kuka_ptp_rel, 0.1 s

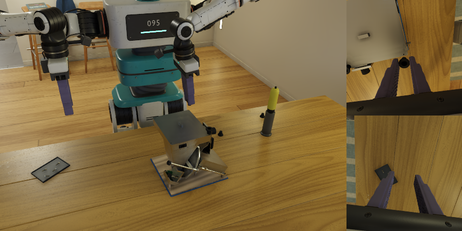R joints 114 69 -98 112 -77 100 -47, 395 -335 297, 0 0 -100, 100 2 0, 44. L joints 122 17 -114 113 -66 75 -5, 359 75 238, 0 14 -99, -100 -1 0, 23. Torso joints 383. Base. Camera 1229 -258 753, -81 25 -53, 30 96 0

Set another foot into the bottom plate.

L: PTP_REL {A1 -0.21, A2 -0.08, A3 -0.16, A4 0.04, A5 -0.24, A6 -0.21, A7 0.12}
L: GRIP(20.5)
